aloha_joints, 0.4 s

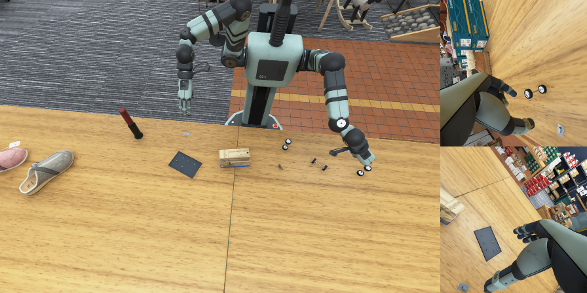R joints 165 -11 -56 114 -52 -24 -10, 432 -360 287, 0 0 -100, 100 0 0, 81, tips 13 -10 103, 18 89 104, 3 89 105, -11 90 102. L joints 130 -7 -14 76 37 -45 1, 545 389 162, -48 27 -83, -67 -73 15, 30, tips 13 -10 104, 13 -68 105, 5 -37 63, -8 -34 56. Torso joints 605. Base. Camera 1011 -150 983, -48 -7 -87, -12 99 -1
[2.277, -0.119, -0.247, 1.319, 0.653, -0.785, 0.014, 0.38, 0.013, -0.010, 0.104, 0.013, -0.068, 0.105, 0.005, -0.037, 0.063, -0.008, -0.034, 0.056, 2.884, -0.192, -0.980, 1.992, -0.911, -0.427, -0.176, 1.00, 0.013, -0.010, 0.103, 0.018, 0.089, 0.104, 0.003, 0.089, 0.105, -0.011, 0.090, 0.102, 0.605, 0.000, 0.000, 0.000]

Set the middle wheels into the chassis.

[1.966, -0.087, -0.468, 1.045, 0.734, -0.881, 0.007, 0.38, 0.012, -0.010, 0.104, 0.012, -0.069, 0.105, 0.005, -0.037, 0.063, -0.008, -0.034, 0.056, 2.884, -0.192, -0.980, 1.993, -0.911, -0.427, -0.176, 1.00, 0.013, -0.010, 0.103, 0.018, 0.089, 0.104, 0.003, 0.089, 0.105, -0.011, 0.090, 0.102, 0.605, 0.000, 0.000, 0.000]
